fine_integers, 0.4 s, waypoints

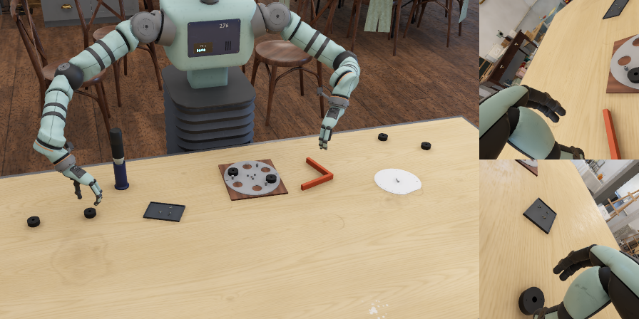R 495 -490 63, 1 0 -100, 64 77 1, 50, tips 13 8 105, 20 70 105, 6 71 105. L 516 264 161, 0 0 -100, -76 64 0, 46, tips 13 -10 105, 20 -68 106, 5 -69 106. Base. Camera 1901 -444 1050, -81 24 -53, 28 96 2
49462,-49004,6302,10644,29515,78,4977,1275,826,10458,1996,7045,10506,569,7081,10526,51622,26379,16119,-13225,28437,37,4626,1264,-981,10482,1970,-6839,10565,537,-6894,10571,0,0,0

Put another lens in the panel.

49398,-49044,1749,10660,29586,-8,4991,1283,807,10457,1994,6980,10504,567,7015,10526,51608,26435,16142,-13220,28439,42,4643,1277,-956,10481,1966,-6792,10565,533,-6835,10566,-3,0,0
